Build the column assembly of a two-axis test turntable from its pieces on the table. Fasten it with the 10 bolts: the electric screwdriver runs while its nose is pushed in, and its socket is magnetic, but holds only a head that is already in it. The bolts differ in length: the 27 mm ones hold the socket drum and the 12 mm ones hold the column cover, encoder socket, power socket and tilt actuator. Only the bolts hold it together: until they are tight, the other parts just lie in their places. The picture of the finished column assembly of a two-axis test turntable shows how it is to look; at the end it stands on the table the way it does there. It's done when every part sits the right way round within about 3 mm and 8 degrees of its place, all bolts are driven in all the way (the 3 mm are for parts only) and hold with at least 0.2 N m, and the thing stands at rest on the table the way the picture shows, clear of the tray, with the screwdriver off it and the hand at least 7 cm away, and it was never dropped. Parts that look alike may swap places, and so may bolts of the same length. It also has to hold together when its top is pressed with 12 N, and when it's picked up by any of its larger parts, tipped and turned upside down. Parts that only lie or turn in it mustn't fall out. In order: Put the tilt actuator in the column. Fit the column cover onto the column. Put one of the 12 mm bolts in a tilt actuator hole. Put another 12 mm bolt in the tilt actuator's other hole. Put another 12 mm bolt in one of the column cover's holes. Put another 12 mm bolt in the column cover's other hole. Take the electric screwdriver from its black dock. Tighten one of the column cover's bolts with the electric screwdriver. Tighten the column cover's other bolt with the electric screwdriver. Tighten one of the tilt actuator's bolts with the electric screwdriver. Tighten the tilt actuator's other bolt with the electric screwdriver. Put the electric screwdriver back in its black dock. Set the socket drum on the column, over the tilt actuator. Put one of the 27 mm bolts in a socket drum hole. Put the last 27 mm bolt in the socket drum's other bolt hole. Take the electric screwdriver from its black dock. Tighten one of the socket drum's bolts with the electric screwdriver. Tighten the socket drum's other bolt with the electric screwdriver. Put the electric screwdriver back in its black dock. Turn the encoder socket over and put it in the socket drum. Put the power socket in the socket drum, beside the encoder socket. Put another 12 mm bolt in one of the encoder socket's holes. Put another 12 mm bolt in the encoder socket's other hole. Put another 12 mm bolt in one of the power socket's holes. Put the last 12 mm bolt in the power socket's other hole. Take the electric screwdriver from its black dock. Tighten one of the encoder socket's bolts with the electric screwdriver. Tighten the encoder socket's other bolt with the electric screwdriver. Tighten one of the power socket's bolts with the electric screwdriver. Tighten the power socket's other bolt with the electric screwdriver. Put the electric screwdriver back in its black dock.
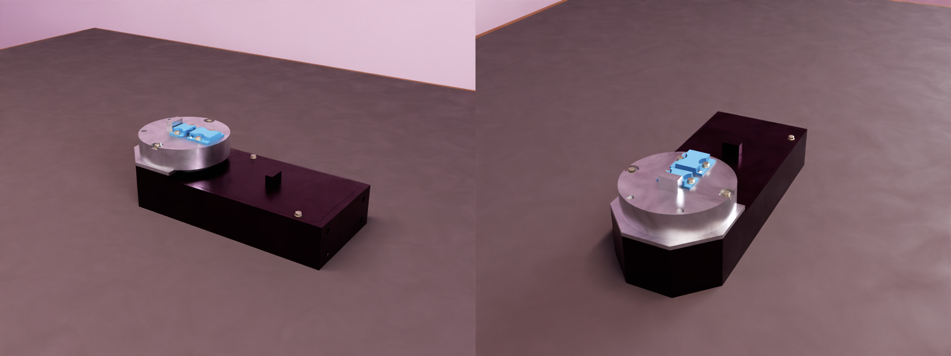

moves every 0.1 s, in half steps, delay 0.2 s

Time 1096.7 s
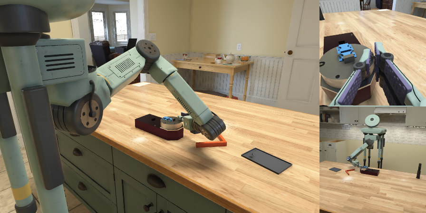C519 R526593487463519591593500537006e486520456

hold
hold
hold
hold
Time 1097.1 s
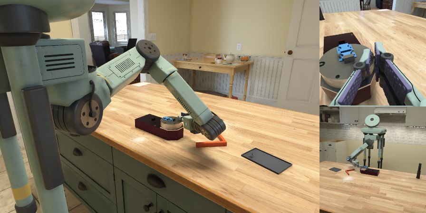C519 R526593487463519591593500537006e486520456

hold
hold
hold
R500498500
R500486500
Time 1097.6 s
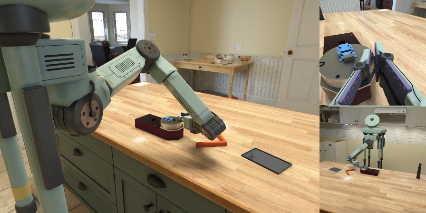C519 R526593487463519591593500537006e486520456

R500474500497500500500
R497468500489500496500
R494472499478498492500
R488478501463498486500
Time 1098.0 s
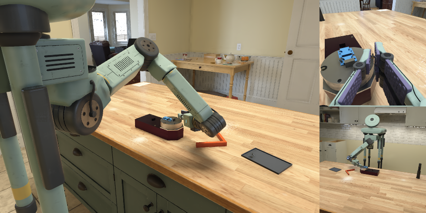C519 R526589486464523590593500537006e484516456

R487484503454498480500
R484486502447498478500e394474520
R484488502443498476500e382500524
R482492506442498475500e382516524
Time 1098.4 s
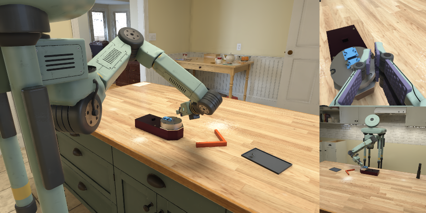C519 R524585487467549581592500538006e472509458

R482494509442498475500e386544526
R482494509441498473500
R479498509442498475500e407556515
R481498508443498476500
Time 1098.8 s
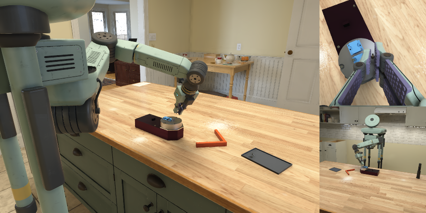C519 R520583488480585548592500539006e443515464

R482504506447498478500e442538505
R485508507457500481500
R487512506465500484500
R492516503476500489500
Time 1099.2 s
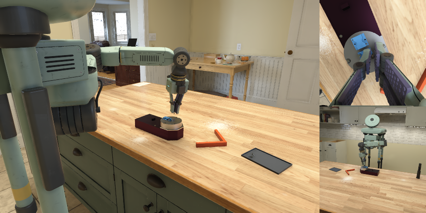C519 R516583489493598516592500540006e433522465

R497516502485498494500
R498512501
R497510500
hold
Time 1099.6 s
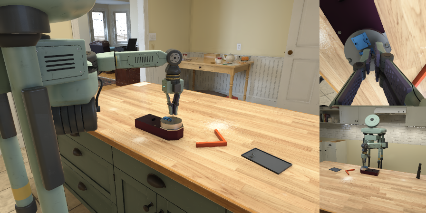C519 R515586490500600500591500541006e428528466

hold
hold
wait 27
R501504502
R501508502
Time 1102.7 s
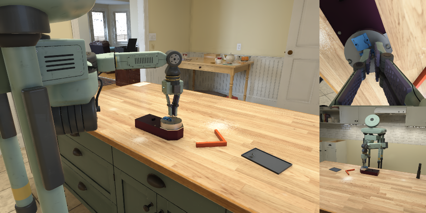C519 R515587490500600500591500541006e427529466

R500508500
R502506499
R500506500
R500506500
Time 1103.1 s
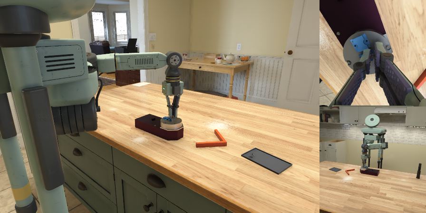C519 R515588490500600500591500541006e428530466

R500506500
R500506500
hold
hold
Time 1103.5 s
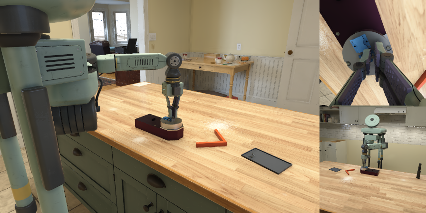C519 R515589490500600500591500541006e428530466

hold
hold
hold
hold
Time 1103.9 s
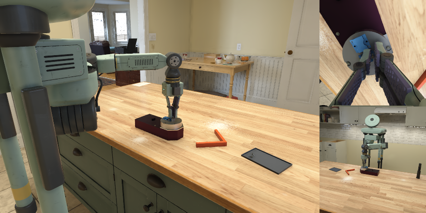C519 R515589490500600500591500541006e428530466

hold
hold
hold
R500504500
R500502500
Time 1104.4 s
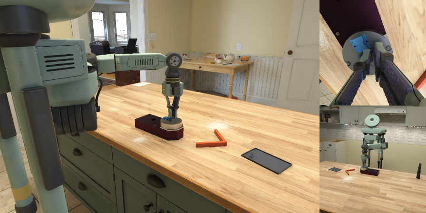C519 R515589490500600500591500541006e428530466

R502502499
R500502497
hold
hold
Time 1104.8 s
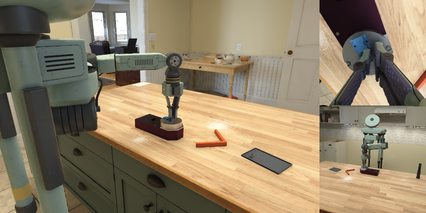C519 R515589490500600500591500541006e428530466

R502500499
R502502499
R500502500
R498504501
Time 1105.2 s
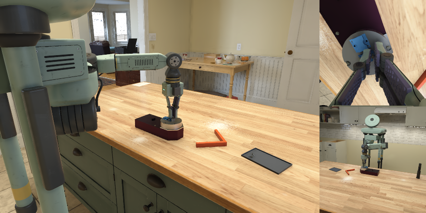C519 R515589489500600500591500541006e428530466

hold
hold
hold
hold
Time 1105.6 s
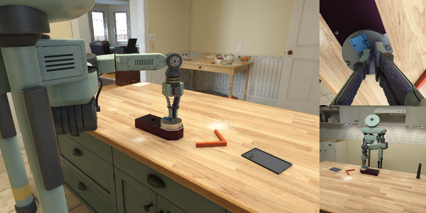C519 R515589489500600500591500541006e428530466

hold
hold
hold
hold
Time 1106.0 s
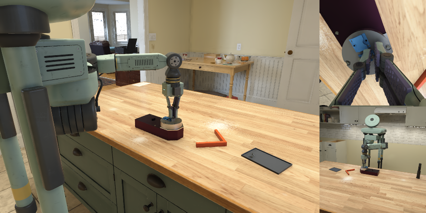C519 R515589489500600500591500541006e428530466

hold
hold
R498500501
R498496501
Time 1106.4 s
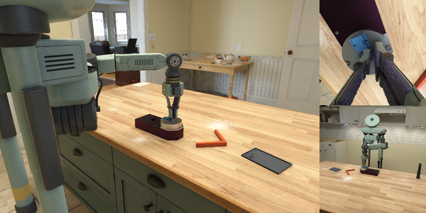C519 R515589489500600500591500541006e428530466

R500492500
R500490500
hold
R500498500
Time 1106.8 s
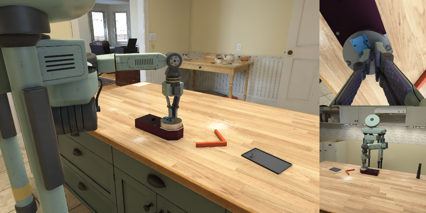C519 R515588490500600500591500541006e428530466

hold
hold
hold
hold
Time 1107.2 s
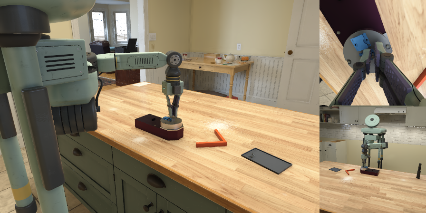C519 R515587490500600500591500541006e428529466

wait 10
R500502500
R500506500
R500508500
R500506500
R500504500
R502506499
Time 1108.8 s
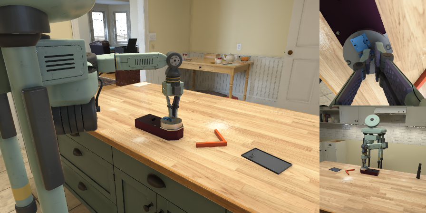C519 R515589490500600500591500541006e428530466

R502506499
R500508500
R500506500
hold
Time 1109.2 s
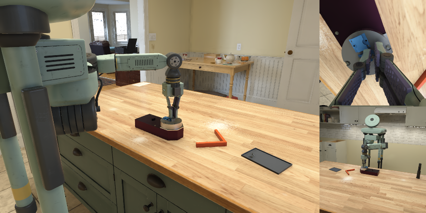C519 R515589489500600500591500541006e428530466

hold
hold
hold
hold
